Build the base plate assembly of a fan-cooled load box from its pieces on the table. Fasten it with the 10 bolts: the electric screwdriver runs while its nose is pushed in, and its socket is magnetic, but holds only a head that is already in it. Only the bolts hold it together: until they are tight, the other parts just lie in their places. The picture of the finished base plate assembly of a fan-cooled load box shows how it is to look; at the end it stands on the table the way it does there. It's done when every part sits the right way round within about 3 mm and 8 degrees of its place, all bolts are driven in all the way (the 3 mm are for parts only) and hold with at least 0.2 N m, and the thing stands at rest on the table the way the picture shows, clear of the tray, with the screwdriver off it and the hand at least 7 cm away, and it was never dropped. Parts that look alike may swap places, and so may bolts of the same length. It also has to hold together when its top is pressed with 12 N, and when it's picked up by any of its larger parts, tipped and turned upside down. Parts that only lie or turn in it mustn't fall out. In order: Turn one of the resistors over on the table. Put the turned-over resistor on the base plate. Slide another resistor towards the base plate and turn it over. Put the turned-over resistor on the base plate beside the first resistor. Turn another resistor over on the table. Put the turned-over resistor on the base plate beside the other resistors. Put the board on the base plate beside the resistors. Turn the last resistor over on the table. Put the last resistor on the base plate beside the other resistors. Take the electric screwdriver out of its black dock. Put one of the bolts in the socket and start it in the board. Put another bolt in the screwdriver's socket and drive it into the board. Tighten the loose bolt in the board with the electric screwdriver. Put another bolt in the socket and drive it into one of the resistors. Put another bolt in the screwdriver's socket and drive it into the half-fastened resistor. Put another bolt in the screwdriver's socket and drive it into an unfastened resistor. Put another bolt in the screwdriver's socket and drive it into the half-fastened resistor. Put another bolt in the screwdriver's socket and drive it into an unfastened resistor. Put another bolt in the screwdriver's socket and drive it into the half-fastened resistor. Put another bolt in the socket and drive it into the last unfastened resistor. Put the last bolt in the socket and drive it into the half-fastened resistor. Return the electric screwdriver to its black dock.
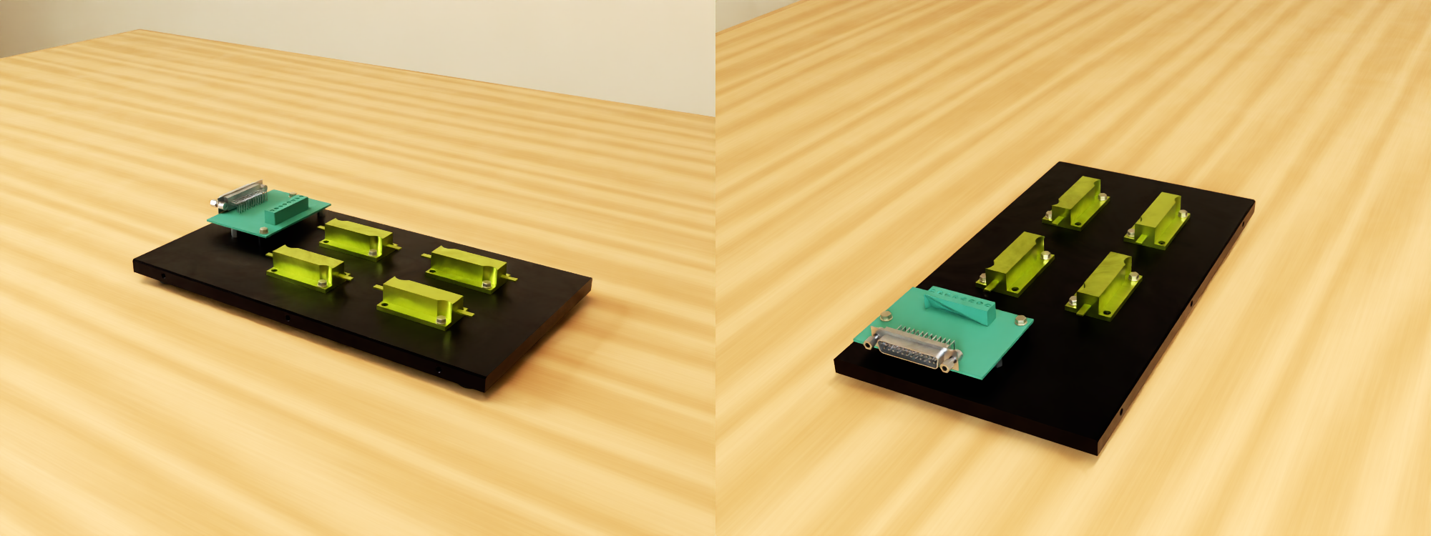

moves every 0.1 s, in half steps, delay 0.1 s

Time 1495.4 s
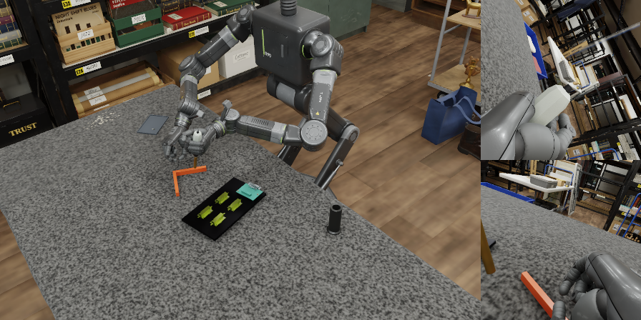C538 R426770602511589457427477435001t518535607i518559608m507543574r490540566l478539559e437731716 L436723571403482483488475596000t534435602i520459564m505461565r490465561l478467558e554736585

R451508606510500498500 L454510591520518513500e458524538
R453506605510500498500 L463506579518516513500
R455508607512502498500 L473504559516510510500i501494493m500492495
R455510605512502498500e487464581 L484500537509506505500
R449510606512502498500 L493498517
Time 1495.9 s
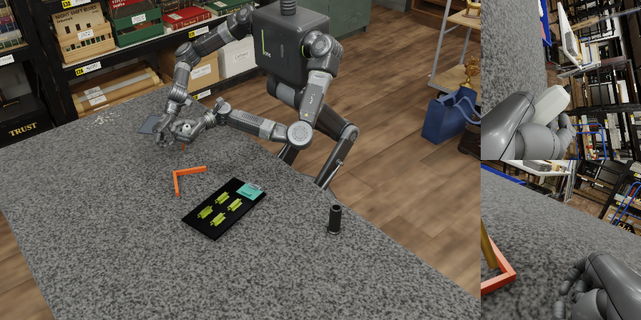C538 R413773629511593465426484435001t518535607i518559608m507543574r490540566l478539559e431725739 L426725591404473491503460591000t534435602i521459564m505461565r490465560l478467558e544742595

R443506605510502498500 L499498506
R449504604510502498500
R453504605512502498500
R456504603512502498500e504456562
R456502601510502498500
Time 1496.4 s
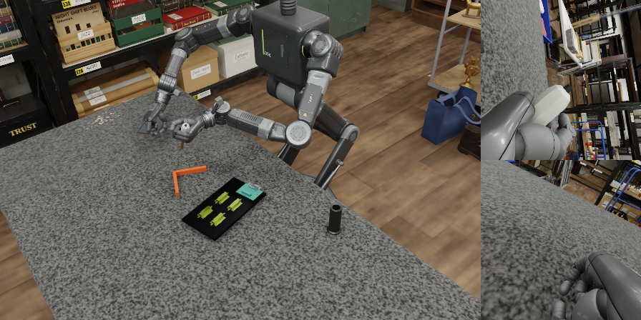C538 R400775656512596474424492435001t518535607i518559608m507543574r490540566l478539559e430715758 L425725592404473492504459591000t534435602i521459564m505461565r490465560l478467558e543742596

R452502601512502498500 L504498499502500500500
R452504601512500498500 L504498499
R455502597510500500500
R464504585508502501500
R479514554506502499500
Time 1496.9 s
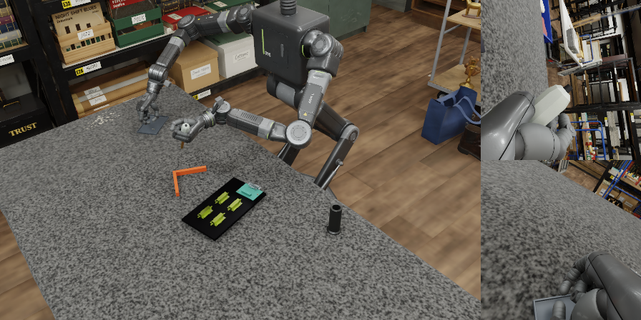C538 R388777681512598482424498435001t518535607i518559608m507543574r490540566l478539559e433706772 L425725592404473492504459591000t534435602i521459564m505461565r490465560l478467558e543742596

R492520524 Li500493493
hold
hold
R502498500
Lm500492494
hold
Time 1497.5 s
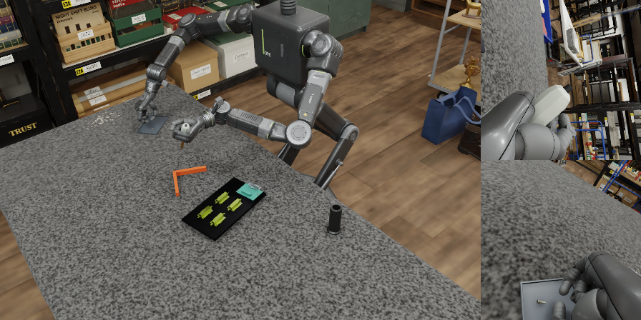C538 R385780687513598484423500436001t518535607i518559608m507543574r490540566l478539559e434705774 L425725592404473492504459591000t534435602i520459564m505461565r490465560l478467558e543742596

hold
hold
Ll500494492
Lm499492495
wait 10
Lm500491495
hold
hold
hold
hold
hold
hold
hold
hold
Lr499492495
hold
hold
hold
hold
hold
hold
Lm500492495
hold
hold
hold
hold
hold
hold
Lr499492494
hold
R504500497
R509510492500504500500
R514520487502508500500
R516530485502510500500
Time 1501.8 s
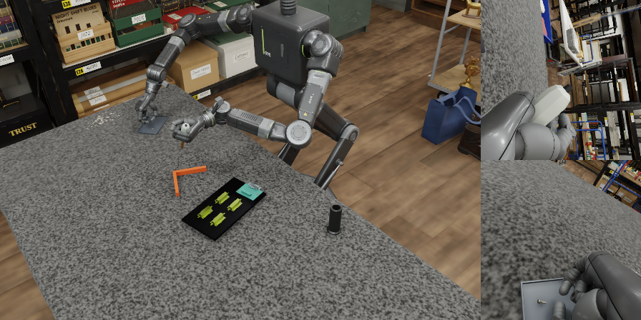C538 R386781686513598484423500437001t518535607i518559608m507543574r490540566l478539559e434706774 L425725592404473492504459591000t534435602i520459564m506461565r490465561l478467558e543742596

R512530486500510500500
R509524492
R503514495
R502510498e497500492
R502510500
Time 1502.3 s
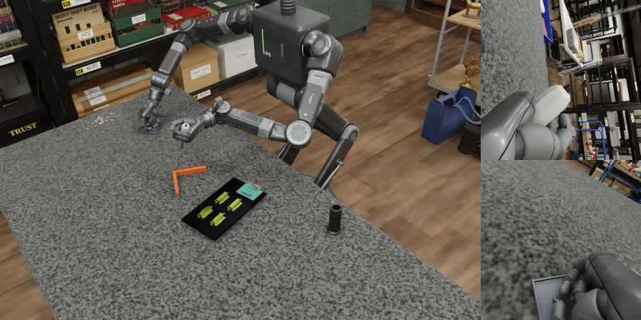C538 R388788683512598483419500442001t518535607i518559608m507543574r490540566l478539559e434710771 L425725592404473492504459591000t534435602i520459564m506461565r490465561l478467558e543742596

R502508500500500502500
R502510502
Rt499500501
Rt499503501i500497501
Rt499504501i500496501 Ll501494491
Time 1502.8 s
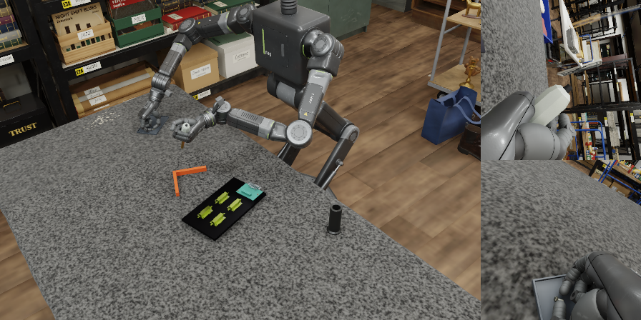C538 R387789683511598483419499442001t518535606i519559607m507543574r490540566l478539559e433710770 L426725592404472492504459591000t534435602i520459564m506461565r490465561l478467558e543742596

hold
Ri501496501
R505508503t500501501i501496501
R507504503 Li501493494
R507500503t500498500i499500500
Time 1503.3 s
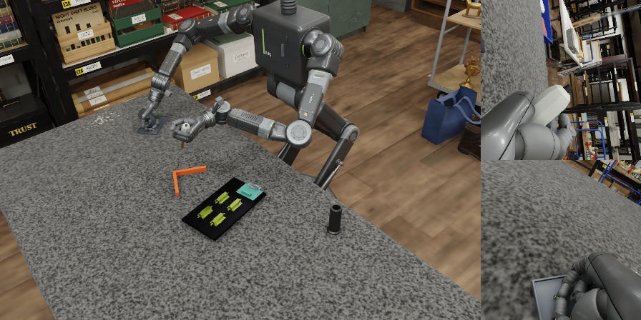C538 R387789683511598483419499442000t518539606i520553608m507543574r490540566l478539559e433710770 L426725592404472492504459591000t534435602i520459564m506461565r490465560l478467558e543742596

R506494501t500504498i500495497m500500499r500500499l501500499
R504488501t501509494i501491493m500500497r500500497l501500497 Ll500493492
R502480500t502513492i503488492
R502476500m500500497r500500497
R502474500i501488492m500500497r500500497l501500498
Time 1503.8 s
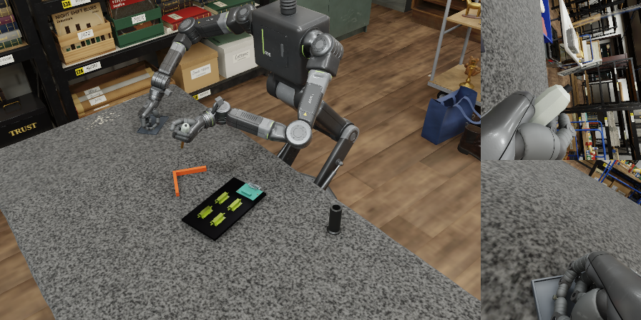C538 R388787683512598484419500442000t518539605i521552607m507543572r490540564l479539557e433709771 L425725592404473492504459591000t534435602i521459564m506461565r491465560l478467558e543742596

R502472500t502513493m500500497l501500498
R502470500m500500497r500500497l500500498
R502470498m500500497r500501497l500500498
Rm500500497l500500498
R502490500m500500497r500501497l500501498 Li500494493
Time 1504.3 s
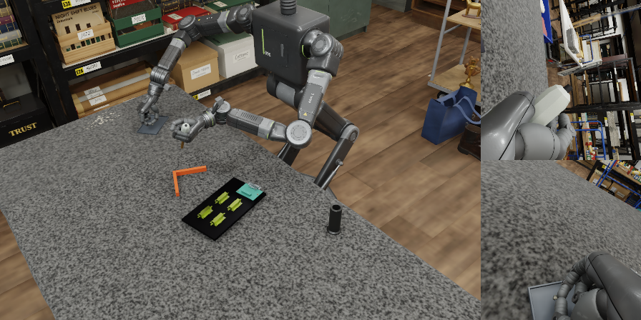C538 R387781683512598483419500441000t517540606i519552608m507544567r490540560l479539554e433707772 L425725592404473492504459591000t534435602i521459564m506461565r490465560l478467558e543742596

Rm500500497
Rm500501498r500501498l500501499 Ll499494493
Rl500501499
Rm500501499r500501499
Rr500501499l500501499
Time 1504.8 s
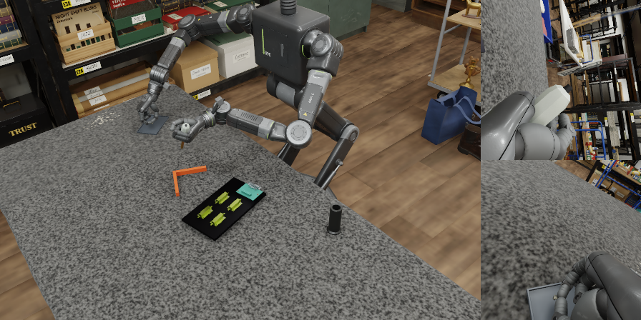C538 R387780683512598483419500441000t517540606i519552608m507544563r490541557l478541552e433706773 L425725592404473492504459591000t534435602i520459564m506461565r490465560l478467558e543742596

Lm499492495
Rr499501499 Ll500493492
hold
R504490499
R506480499500500498500
R511476494498500490500 Ll500494492
R518480485494502479500
R522488476493504471500
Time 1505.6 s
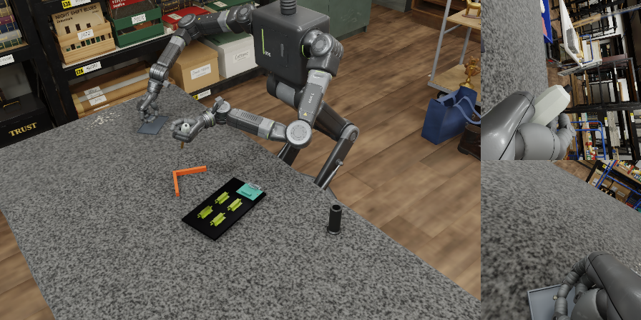C538 R388777683514598483419502441000t517540606i519552608m507545563r490543556l478542551e433705773 L425725592404473492504459591000t534435602i520459564m505461565r490465560l478467558e543742596

R525490469492504467500
R527492469492502465500
R527492469490502463500 Lm500492495
R527492469488504464500 L497498509502502502500
R527494469488504464500 L489498518505504503500
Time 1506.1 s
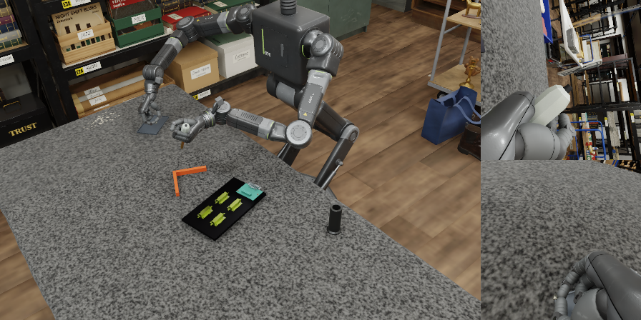C538 R395775676541588476421521443000t517540606i519552608m507545563r490543556l478542551e431707768 L425725592404473492504459591000t534435602i520459564m505461565r490465560l478467558e543742596

R528498471490504463500 L472502539509508507500l501494492e473506521
R528498471488502464500e494516475 L458506562516512510500
R526496471488502465500 L448512580520514513500
R526492471488504465500 L443514593523516514500e447512560
R528494473488504467500 L445518594523516514500
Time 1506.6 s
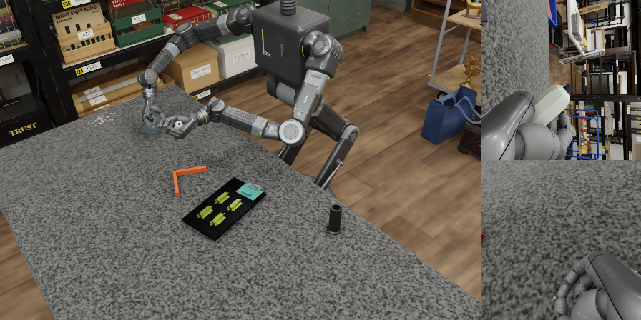C538 R402774668565568466429540442000t517540606i519552608m507545563r490543556l478542551e430711762 L417726604406466496514451586000t534435602i520459564m505461565r490465560l478467558e536744603

R528496475489504471500 L448518592520514513500
R521496482492502479500 L464520575513510508500l500494492e466502552
R514498489496502487500 L481522554
R507496495497500492500 L493520532r499492495
L499514518e491496508
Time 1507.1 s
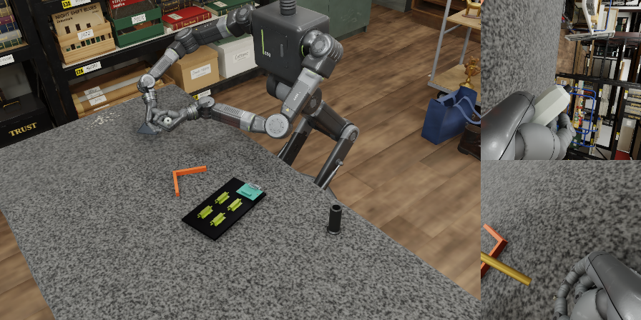C538 R408773662577549460437550440000t517540606i519552608m507545563r490543556l478542551e430716758 L406732624410457500528442576000t534435602i520459564m505461565r490465560l478467558e526746617

L501506508
R502498500t503513492
hold
hold
hold
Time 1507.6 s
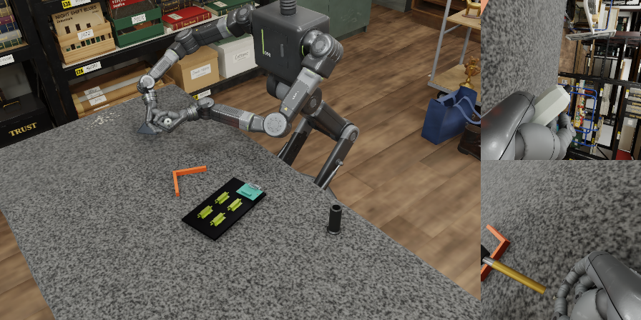C538 R408773662578548460438551440000t517540606i519552608m507545563r490543556l478542551e430716757 L405734627409458500527442576000t534435602i520459564m505461565r490465561l478467558e525746618

hold
hold
Lm500492495
hold
hold
Lr499492494
L502496500
hold
hold
hold
hold
hold
hold
hold
hold
Ll500494492
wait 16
Li500493494
hold
hold
hold
hold
hold
hold
hold
Li501494493r498492495
hold
hold
Lr499492494
R504496499500502502500
R502496500499504504500
R502496500498508511500
R504496499495514517500 Ll500494491
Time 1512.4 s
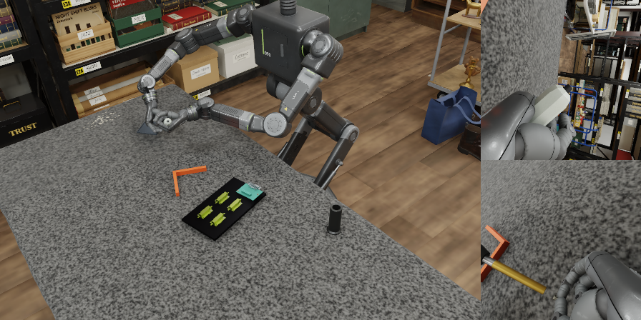C538 R408773662577549459437550440000t517540606i519552608m507545563r490543556l478542551e430716758 L405734627409458500527442576000t534435602i521459564m506461565r490465560l478467558e525746618

R504496499494520523500
R506496499492524528500
R506496497491524530500
R506494497491522528500
R506494497492520526500t503513492 Li500493493
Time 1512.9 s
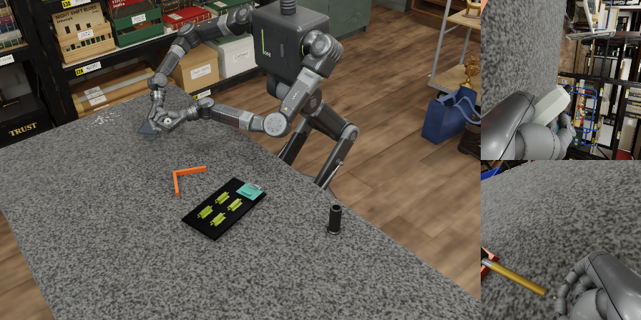C538 R408773661558560444419532450000t517540606i519552608m507545563r490543556l478542551e433713767 L405734627409458500528442576000t534435602i521459564m506461565r490465560l478467557e525746618

R506494497494518523500
R510496496493516521500
R508496497493516519500
R504496499494514515500 Ll500493492
R500496500496510511500 Lr500492495
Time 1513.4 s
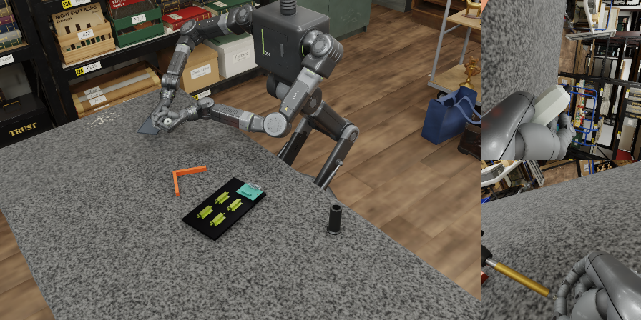C538 R408772660536565433408512462000t518540606i519552608m507545563r490543556l478542551e435714772 L405734627409458500527442576000t534435602i520459564m506461565r490465560l478467557e525746618

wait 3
Lr499492495
hold
hold
R502496500
hold
Lm499491496r498492495
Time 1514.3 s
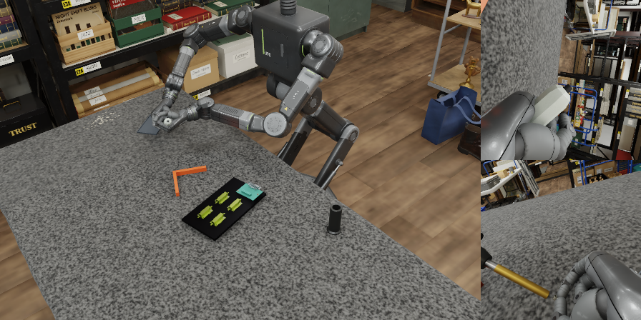C538 R407772660530565430406507466000t518540606i519552608m507545563r490543556l478542551e438717773 L405734627409458500527442576000t534435602i520459564m506461565r491465561l478467558e525746618

hold
hold
Lr499492494
Lm500492495
hold
hold
Ll500493492
hold
Li501493494
hold
Lm500492495
hold
hold
hold
hold
hold
Li500494493
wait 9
Lr500492494
hold
hold
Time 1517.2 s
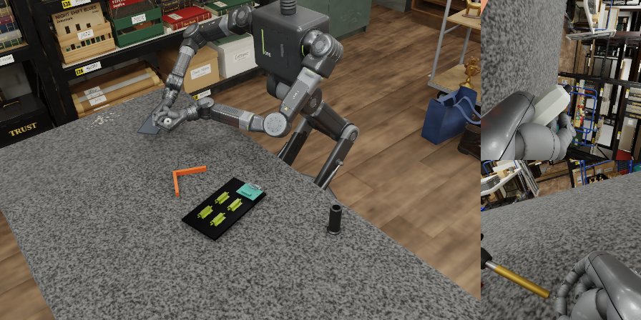C538 R407772660530565430406507466000t518540606i519552608m507545563r490543556l478542551e438717773 L405734627409458500527442576000t534435602i520459564m506461565r491465560l478467558e525746618

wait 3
Lm500492494r498492495
hold
hold
Lm499492495
R506496497
R507494493
R509492490 Lr499492494
R507492491
R505492493
R505494493
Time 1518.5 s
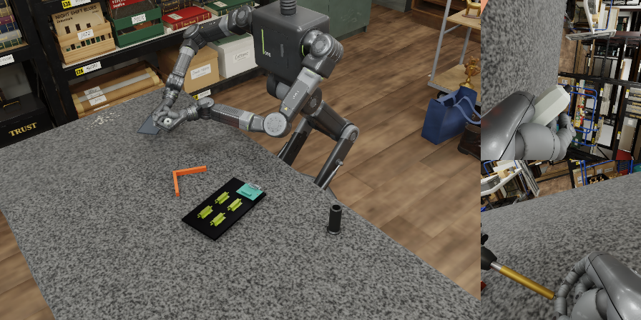C538 R408771658530565430406507466000t518540606i519552608m507545563r490543556l478542551e438718773 L405734627409458500527442576000t534435602i520459564m505461565r490465560l478467558e525746618

R505494493
R507492491 Lm500492495
R506490489
R508488488
R508488488
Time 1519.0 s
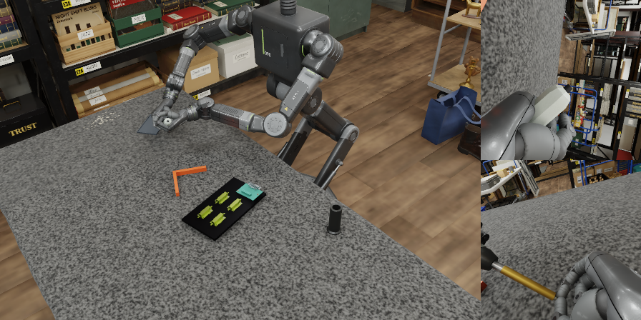C538 R408771657530566431406507466000t517540606i519552608m507545563r490543556l478542551e438719772 L405734626409458501527442577000t534435602i520459564m505461565r490465560l478467558e525746618

R508490488i503488492
hold
hold
Ll500494492
hold
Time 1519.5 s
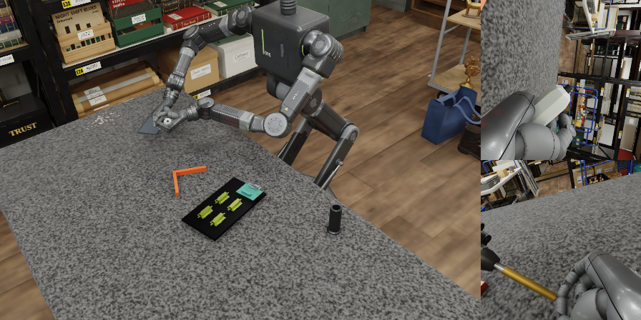C538 R409770656530566431406507466000t517540606i519552608m507545563r490543556l478542551e438719772 L405734626409459501527442577000t534435602i520459564m505461565r490465560l478467558e525746617

R504494497
R502496502
R500498502
R500498502
hold
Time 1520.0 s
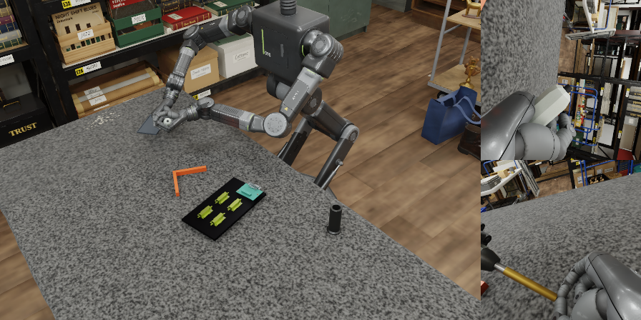C538 R409771657530565430406507466000t517540606i519552608m507545563r490543556l478542551e438719772 L405734627409458501527442577000t534435602i520459564m505461565r490465560l478467558e525746618

R502498500 Lr500492495
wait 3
Lm500491495
Lr499492494
hold
hold
Lr498492494
hold
Rt503510494i502491495
Rt503508495i502493496
Rt502506496i501495497
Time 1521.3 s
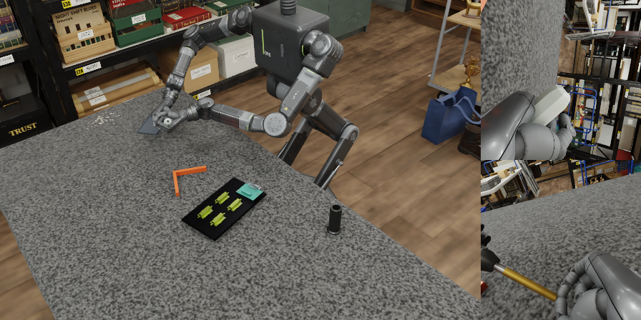C538 R408771657530565430406507466000t518540606i519552608m507545563r490543556l478542551e438719772 L405734627409458501527442577000t534435602i520459564m506461565r490465560l478467558e525746618

Rt502505497i500496497
R504496497t501504497
R502498500t501504498i499497498
R500500502t501503498i500498499m500500501r500500501l500500501
R501502504t501503499m500500502
